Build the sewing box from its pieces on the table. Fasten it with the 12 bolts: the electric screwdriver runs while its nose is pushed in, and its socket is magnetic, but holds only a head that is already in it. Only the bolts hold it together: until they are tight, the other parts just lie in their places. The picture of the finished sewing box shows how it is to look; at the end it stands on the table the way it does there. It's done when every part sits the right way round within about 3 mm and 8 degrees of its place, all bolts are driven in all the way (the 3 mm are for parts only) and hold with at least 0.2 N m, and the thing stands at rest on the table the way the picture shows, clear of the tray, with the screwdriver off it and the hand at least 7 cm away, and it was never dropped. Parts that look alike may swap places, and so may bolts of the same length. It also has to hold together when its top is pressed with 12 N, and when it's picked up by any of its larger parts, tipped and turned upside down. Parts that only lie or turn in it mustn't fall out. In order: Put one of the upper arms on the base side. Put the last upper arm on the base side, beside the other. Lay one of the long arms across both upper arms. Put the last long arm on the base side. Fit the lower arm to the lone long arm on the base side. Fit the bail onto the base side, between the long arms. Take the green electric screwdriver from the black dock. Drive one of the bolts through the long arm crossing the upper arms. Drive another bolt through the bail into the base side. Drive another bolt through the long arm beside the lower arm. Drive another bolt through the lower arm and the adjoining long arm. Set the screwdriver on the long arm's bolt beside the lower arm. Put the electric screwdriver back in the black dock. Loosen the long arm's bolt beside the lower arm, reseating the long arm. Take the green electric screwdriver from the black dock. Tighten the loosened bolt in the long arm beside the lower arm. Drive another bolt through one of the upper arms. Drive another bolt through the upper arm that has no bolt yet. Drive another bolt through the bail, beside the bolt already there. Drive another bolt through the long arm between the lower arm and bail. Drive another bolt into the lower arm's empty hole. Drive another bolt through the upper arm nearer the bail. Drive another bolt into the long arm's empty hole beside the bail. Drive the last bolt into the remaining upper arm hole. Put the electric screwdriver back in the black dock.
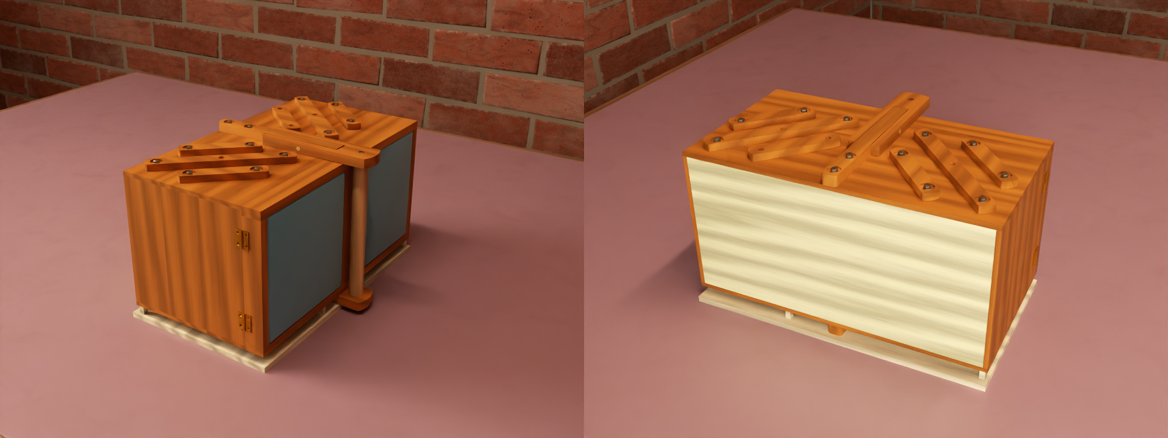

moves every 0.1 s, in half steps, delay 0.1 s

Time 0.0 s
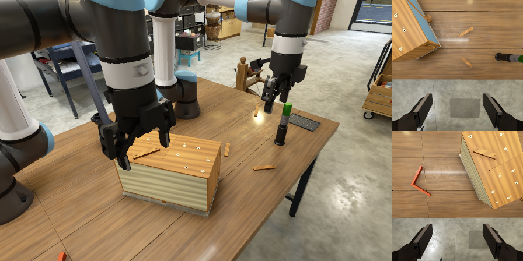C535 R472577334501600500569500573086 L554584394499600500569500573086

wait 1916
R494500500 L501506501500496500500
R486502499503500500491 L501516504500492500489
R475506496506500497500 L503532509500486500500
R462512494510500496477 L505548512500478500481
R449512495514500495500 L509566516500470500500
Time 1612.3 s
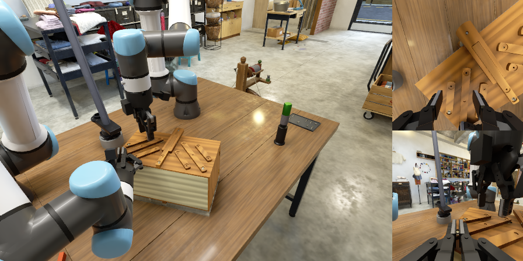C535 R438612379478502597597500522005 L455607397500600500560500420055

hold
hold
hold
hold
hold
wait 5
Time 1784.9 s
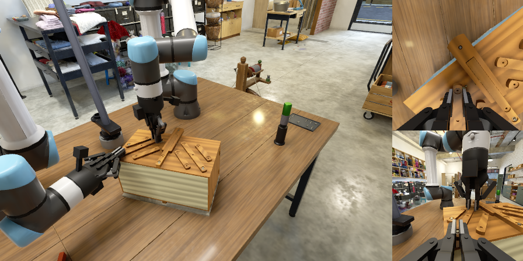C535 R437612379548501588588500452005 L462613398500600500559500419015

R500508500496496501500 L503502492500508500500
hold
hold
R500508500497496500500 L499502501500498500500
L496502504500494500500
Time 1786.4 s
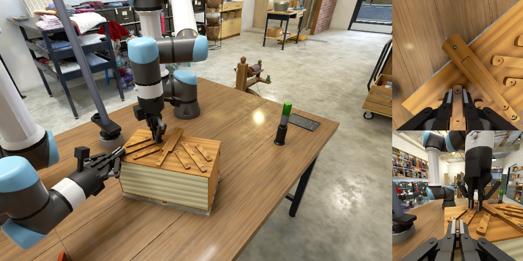C535 R437612379544501590590500456005 L463613397500600500555500417015

L499500501500498500500
R501508501499498501500 L497500503500494500500
L496500504500492500500
R501508501497498500500 L496502504500492500500
L496502504
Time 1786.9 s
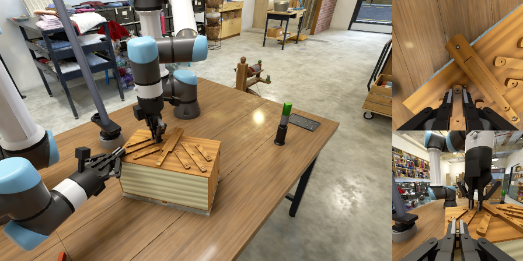C535 R437612379542501591591500458005 L462613398500600500558500419015

R501506501
R501506501499498501500 L501500499500502500500
L503500494500506500500
L505500493500508500500
R501506501497498500500 L503500494500506500500
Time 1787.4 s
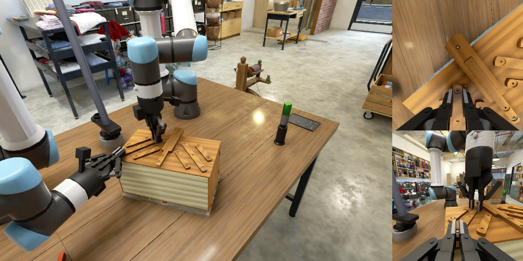C535 R437612379541501591591500459005 L463613397500600500557500418015

L503500497
R501506501497498500500 L501500499
R501506501497496500500 L499500501500498500500
L498500504500494500500
L497500506500494500500
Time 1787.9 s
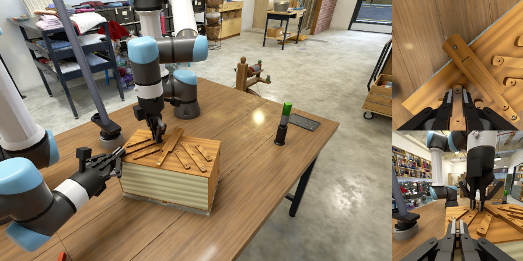C535 R437612379539501592592500461005 L463613397500600500557500418015

L497500506500494500500
R501506499499498501500 L497500506
hold
L501500499500502500500
R501506499497498500500 L504500496500506500500
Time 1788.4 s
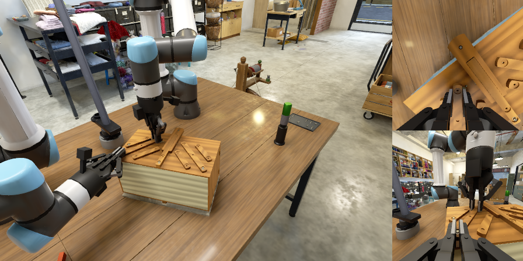C535 R437612379538501593593500462005 L462613398500600500559500420015

L506500495500508500500
L506500495500506500500
R501506499497498500500 L503500497500504500500
hold
R500508500497498500500 L500500503500498500500
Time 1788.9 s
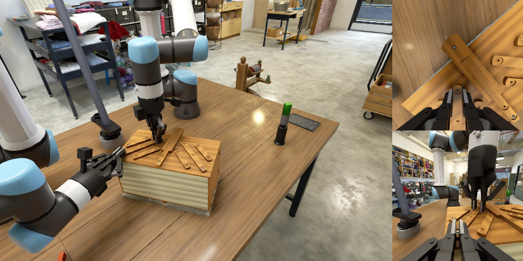C535 R437612379537501593593500463005 L463613397500600500556500417015

L498500504500494500500
R500508500497498500500 L497500506500492500500
L497500506500494500500
L498500504500496500500
R500508500497498500500
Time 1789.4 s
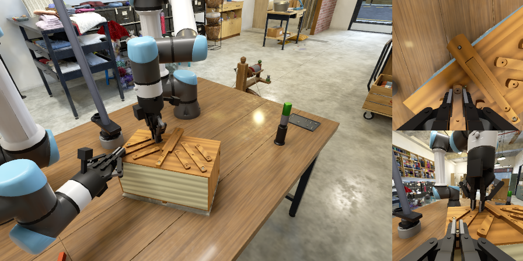C535 R437612379536501593593499464005 L462613398500600500559500420015

L501500499500502500500
R500508500499498501500 L503502494500506500500
R500506500499496501500 L505500493500506500500
R500506500496496501500 L505500493500506500500
L503500494500504500500
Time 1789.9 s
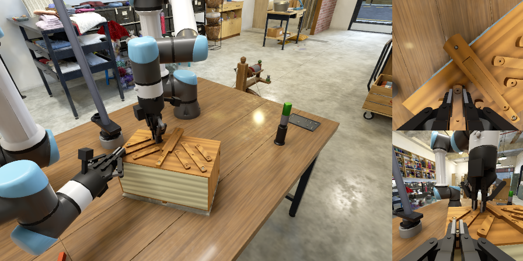C535 R437612379534501594594500466005 L463613397500600500556500417015

R500506500497498500500
hold
hold
hold
hold
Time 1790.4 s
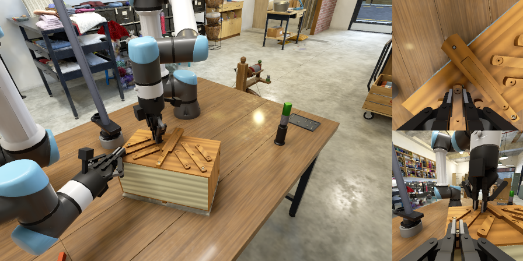C535 R437612379534501594594500466005 L463613397500600500556500417015

hold
hold
hold
hold
hold
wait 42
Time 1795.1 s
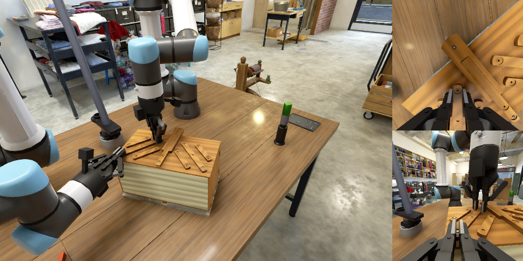C535 R437612379534501594594500466005 L463613397500600500556500417015

hold
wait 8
R500506500497496500500
R500506500497490500500
R500508500497486500500
R500508500497486500500
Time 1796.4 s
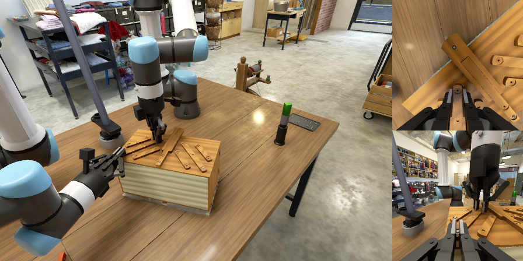C535 R437612379530501595596500470005 L463613397500600500556500417015

R500508500497486500500
R500508500497484500500
R500508500497484500500
R500508500497486500500
R500508500497488500500
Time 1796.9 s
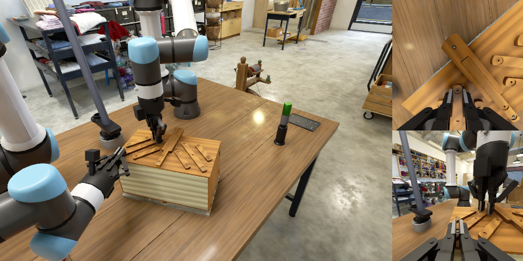C535 R438612379517501599599500483005 L463613397500600500556500417015

hold
hold
hold
hold
L501500499
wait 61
R500508500497496500500
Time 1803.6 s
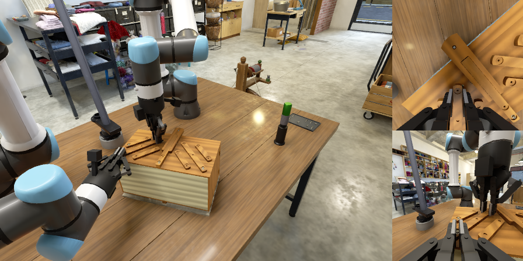C535 R438612379513501599599500487005 L463613397500600500556500417015

R500508500497494500500
R500508500497490500500
R500508500497486500500
R500508500497482500500
R500508500497480500500
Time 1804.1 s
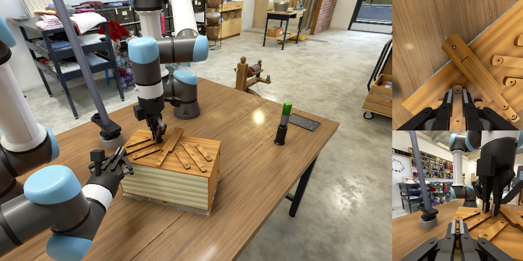C535 R438612379505501600600500495005 L463613397500600500556500417015

R501508501497478500500
R501508501497476500500
R501508501496476498500
R501508501496474498500
R501508501497474500500
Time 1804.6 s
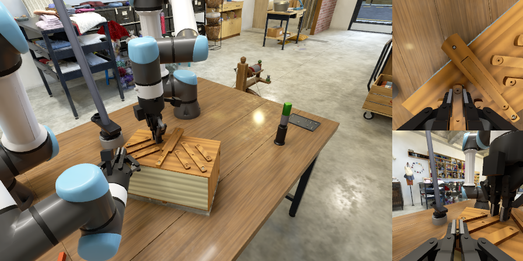C535 R438612379484502599599500516005 L463613397500600500555500417015

R501508501499474499500
R500508503499476499500
R500508503497478500500
R500508503499482499500
R501508501499480499500
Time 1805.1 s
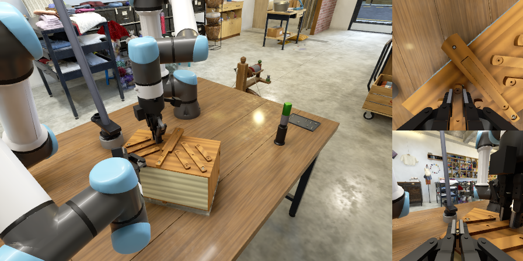C535 R438612379465502594594500535004 L463613397500600500555500417015

R501508501500482500500
hold
R501508501501494501500
hold
hold
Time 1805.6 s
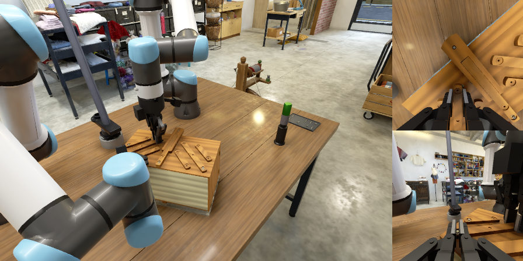C535 R438612379457503590590500543005 L463613397500600500555500417015

hold
hold
hold
hold
hold
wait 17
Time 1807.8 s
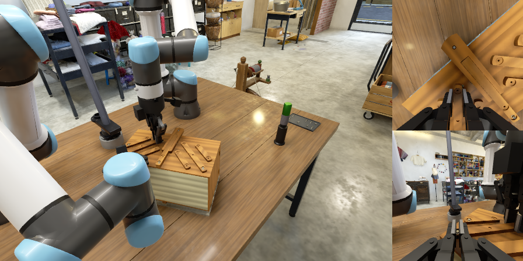C535 R438612379457503590590500543005 L463613397500600500555500417015

hold
hold
hold
hold
hold
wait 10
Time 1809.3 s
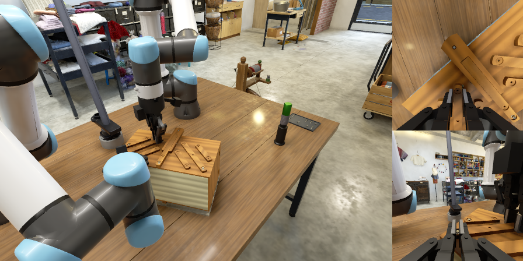C535 R438612379457503590590500543005 L463613397500600500555500417015

hold
hold
hold
hold
hold
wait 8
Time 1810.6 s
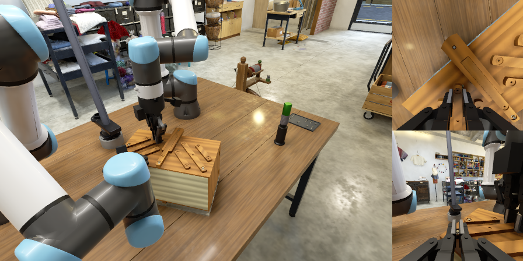C535 R438612379457503590590500543005 L463613397500600500555500417015

R500506503503500500500
R500504503503502500514
R500504503501502501508
R500504503501502501500
R501504501
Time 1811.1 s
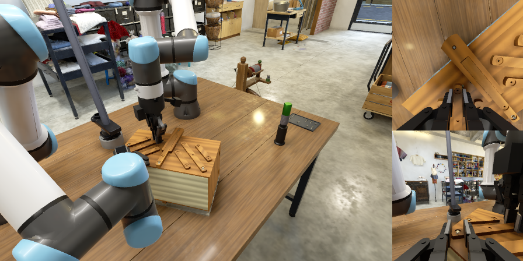C535 R439612379458503591591499542013 L463613397500600500555500417015

hold
hold
hold
hold
hold
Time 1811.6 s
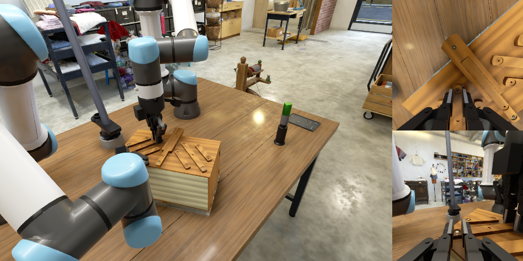C535 R439612379458503591591499542014 L463613397500600500555500417015

R499502499501508501500
R499500499501516501500
R499498499501526501500
R499498499500532500500
R497498500500536500500
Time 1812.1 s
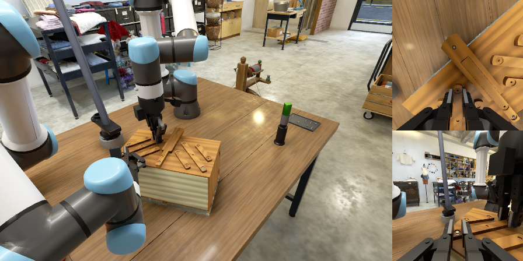C535 R438612379475502597597499525014 L463613397500600500555500417015

R497498500500536500500
R500500500499534501500
R500500500499534501500
R497500500500536500500
R497500500499536499500
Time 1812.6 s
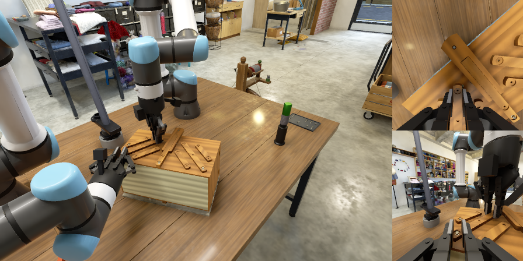C535 R438611379505502600600500495014 L463613397500600500555500417015

R499500501497536500500
R499500501499534501500
R497500500500534500500
R499500499500536500500
R499500501499536501500
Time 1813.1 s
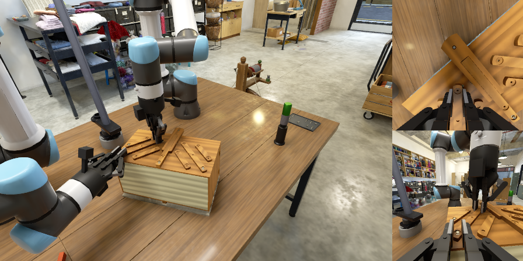C535 R437612379538502593593500462014 L463613397500600500555500417015

R499500501499534501500
R499502501499526499500
R499502501500520500500
hold
R500502500
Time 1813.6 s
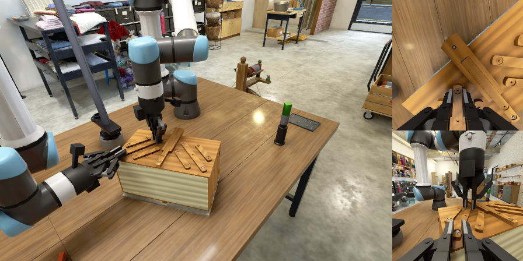C535 R437612379560502580580500440014 L463613397500600500556500417015

hold
hold
R500502500499500501493
R500502500499500501493
R500502500500500500493
hold
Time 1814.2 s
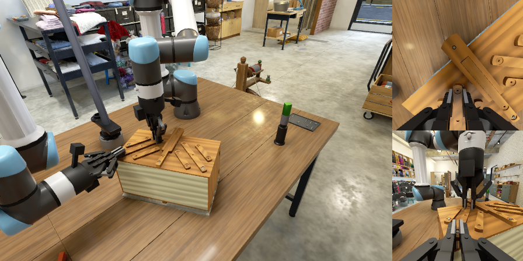C535 R437612379560502580580500440005 L463613397500600500555500417015

hold
hold
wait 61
R500504500
R500504500500494500500
R500506500499488501500
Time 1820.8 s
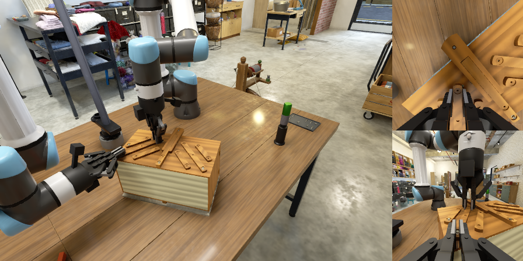C535 R437612379560502580580500440005 L463613397500600500555500417015

R500506500499480501500
R501506501497474500500
R501506501497470500500
R501504501499470501500
R501504501499470501500
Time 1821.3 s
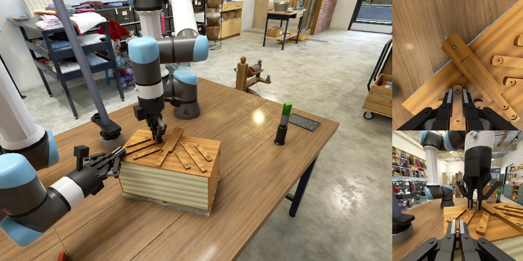C535 R437612379544502590590499456005 L463613397500600500555500417015

R501504501500470500500
R501504501500470500500
R501504501499470501500
R500504500499470501500
R500506500499470499500
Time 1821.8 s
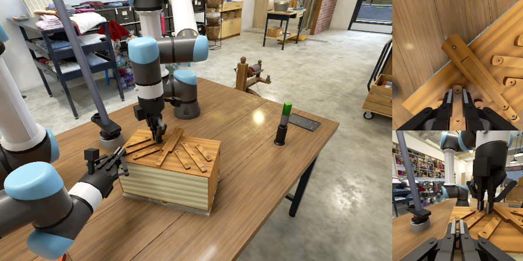C535 R438612379518502598598500482005 L463613397500600500555500417015

R501506501499470499500
R501504501499470501500
R501504501499470501500
R500504500499470499500
R501506501499470499500
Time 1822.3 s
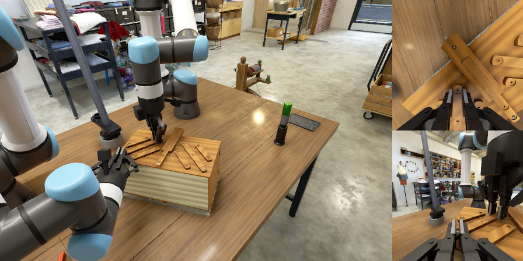C535 R438612379490502599599500510005 L463613397500600500555500417015

R501506501500472500500
R501506501500472500500
R500506503499474499500
R500506503499482499500
R500506503500486500500
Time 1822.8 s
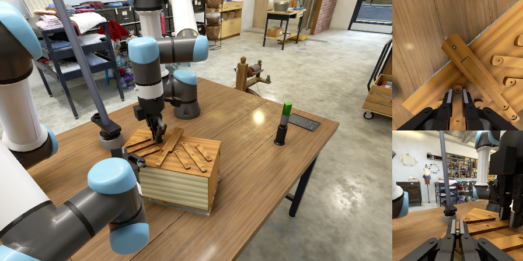C535 R438612379465503594594499535005 L463613397500600500555500417015

hold
hold
hold
hold
hold
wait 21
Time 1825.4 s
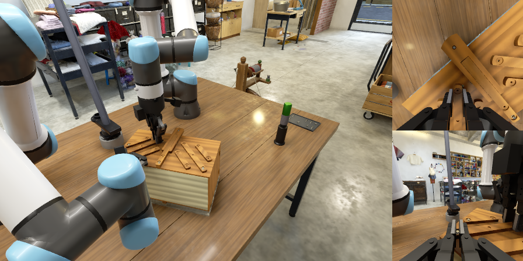C535 R438612379460503592592499540005 L463613397500600500555500417015

hold
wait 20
R500504503501500501500
R500504503501504501508
hold
hold
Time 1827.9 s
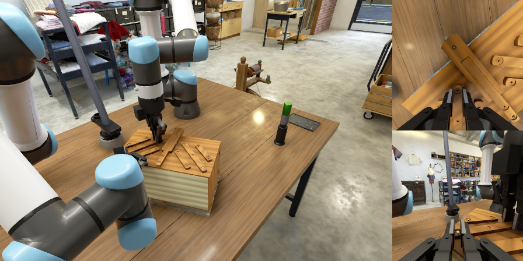C535 R438612379462503593593500538014 L463613397500600500555500417015

R500504500
hold
hold
hold
hold
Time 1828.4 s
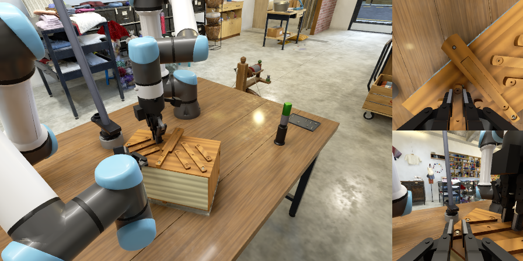C535 R438612379462503592593499538014 L463613397500600500555500417015

hold
R500502500
R500500500
R500500500501502501500
R500500500500506500500
R500502500500506500500
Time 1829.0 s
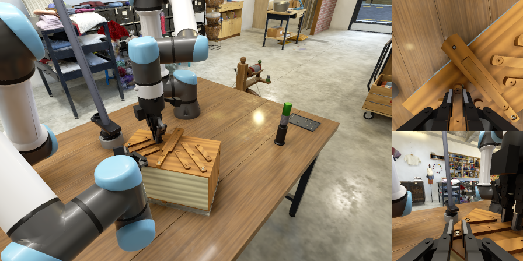C535 R438612379463503593593500537014 L463613397500600500555500417015

R499502499500504500500
hold
hold
R500504500
R500504500501500501486
